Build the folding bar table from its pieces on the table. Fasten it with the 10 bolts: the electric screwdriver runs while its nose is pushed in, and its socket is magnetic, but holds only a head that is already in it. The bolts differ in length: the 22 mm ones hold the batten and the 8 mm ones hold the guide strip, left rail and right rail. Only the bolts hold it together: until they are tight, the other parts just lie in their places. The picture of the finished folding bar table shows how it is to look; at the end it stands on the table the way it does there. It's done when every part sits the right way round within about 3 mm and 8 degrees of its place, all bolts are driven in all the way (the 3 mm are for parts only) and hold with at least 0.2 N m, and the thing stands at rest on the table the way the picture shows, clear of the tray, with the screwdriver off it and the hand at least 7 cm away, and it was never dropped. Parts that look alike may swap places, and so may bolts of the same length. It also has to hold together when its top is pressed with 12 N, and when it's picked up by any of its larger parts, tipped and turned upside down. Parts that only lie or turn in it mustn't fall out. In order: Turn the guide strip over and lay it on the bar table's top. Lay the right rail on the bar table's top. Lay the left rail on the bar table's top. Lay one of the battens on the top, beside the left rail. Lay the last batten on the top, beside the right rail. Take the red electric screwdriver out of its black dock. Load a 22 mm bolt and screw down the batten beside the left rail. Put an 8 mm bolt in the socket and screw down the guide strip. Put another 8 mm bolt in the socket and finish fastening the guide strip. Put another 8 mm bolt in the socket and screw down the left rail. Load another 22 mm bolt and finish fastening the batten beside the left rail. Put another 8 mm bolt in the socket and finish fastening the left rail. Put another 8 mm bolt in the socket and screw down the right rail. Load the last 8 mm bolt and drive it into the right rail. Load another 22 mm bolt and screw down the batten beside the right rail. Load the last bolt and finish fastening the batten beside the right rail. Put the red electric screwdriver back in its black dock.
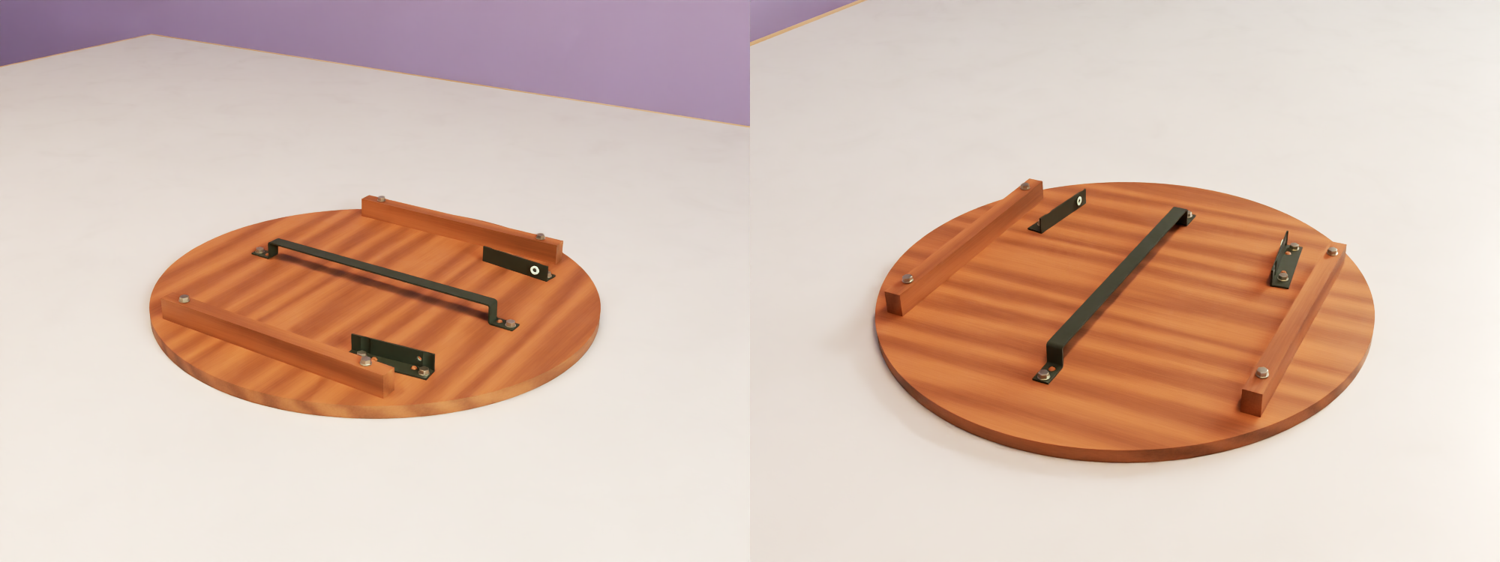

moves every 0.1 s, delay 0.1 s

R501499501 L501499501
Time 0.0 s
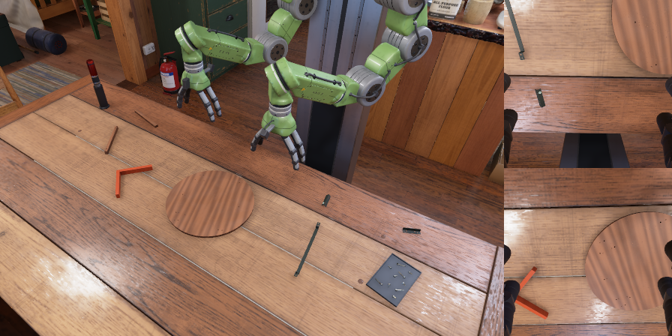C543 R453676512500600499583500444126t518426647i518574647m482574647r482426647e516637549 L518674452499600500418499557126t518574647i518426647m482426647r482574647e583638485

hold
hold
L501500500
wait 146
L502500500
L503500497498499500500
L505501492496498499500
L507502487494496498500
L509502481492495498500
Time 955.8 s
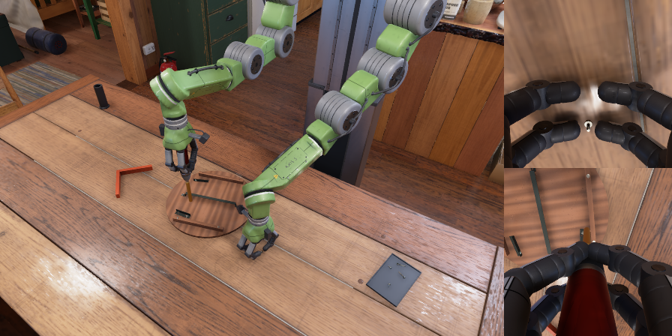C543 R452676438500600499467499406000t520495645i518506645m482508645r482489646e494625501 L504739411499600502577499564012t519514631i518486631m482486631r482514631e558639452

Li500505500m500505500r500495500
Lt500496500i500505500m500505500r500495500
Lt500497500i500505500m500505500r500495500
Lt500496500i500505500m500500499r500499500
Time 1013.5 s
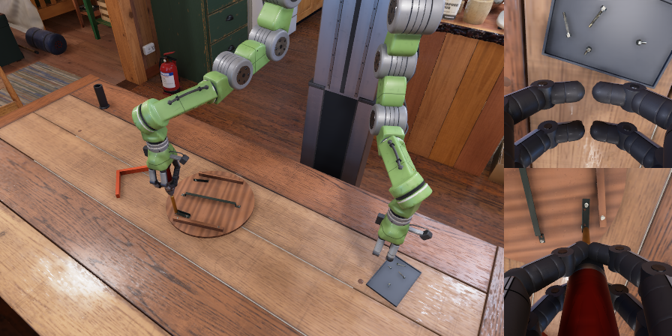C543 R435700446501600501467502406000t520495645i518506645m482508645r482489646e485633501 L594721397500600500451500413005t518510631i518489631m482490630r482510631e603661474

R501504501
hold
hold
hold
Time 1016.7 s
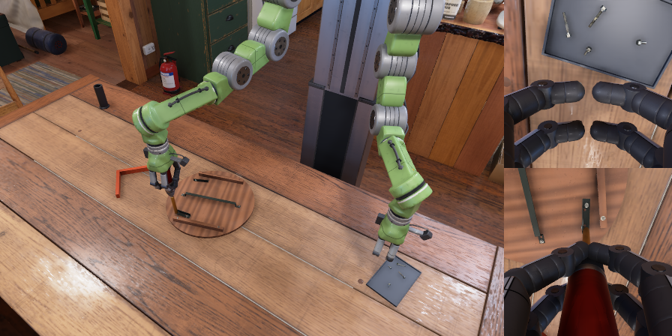C543 R435702446501600503467503406000t520495645i518506645m482508645r482489646e485633500 L594721397500600500451500413005t518510631i518489631m482490630r482510631e603661474

R500504502
hold
R500503502
hold
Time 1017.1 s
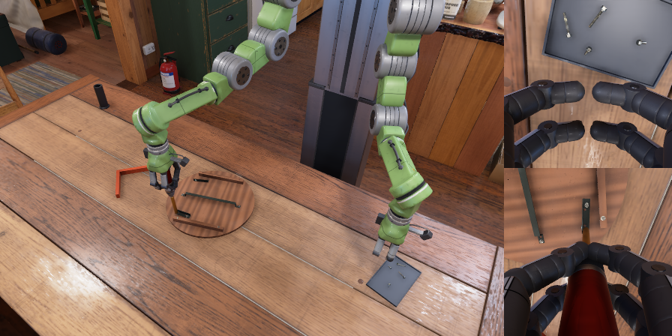C543 R435702446501600503467503406000t519495645i518506645m482508645r482489646e485633500 L594721397500600500451500413005t518510631i518489631m482490630r482510631e603661474

hold
hold
hold
hold
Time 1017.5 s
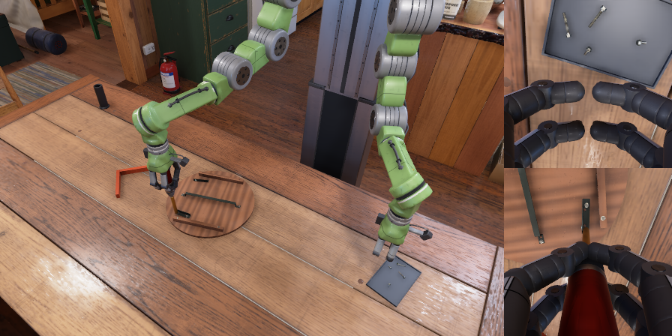C543 R435702446501600503467503406000t519495645i518506645m482508645r482489646e485633500 L594721397500600500451500413005t518510631i518489631m482490630r482510631e603661474

hold
hold
hold
hold
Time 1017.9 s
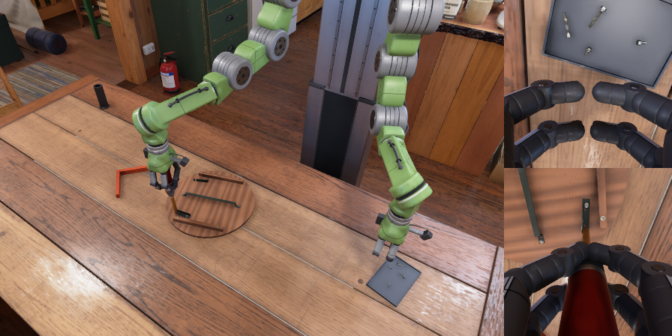C543 R435702446501600503467503406000t519495645i518506645m482508645r482489646e485633500 L594721397500600500451500413005t518510631i518489631m482490630r482510631e603661474

hold
hold
R501502502501500501500
R502500502
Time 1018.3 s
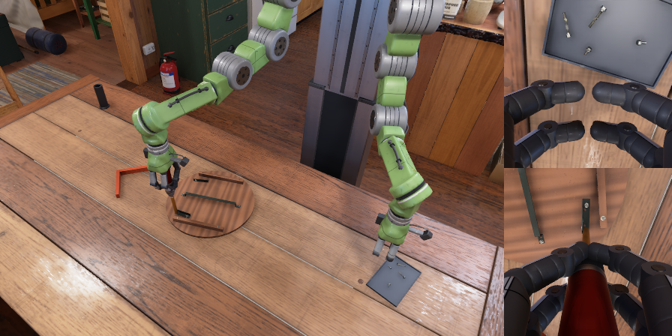C543 R435702446501600503467503406000t519495645i518506645m482508645r482489646e485633500 L594721397500600500451500413005t518510631i518489631m482490630r482510631e603661474

R505499500502500503500
R508499497504500505500
R512500494506500509500
R515501492507500511500
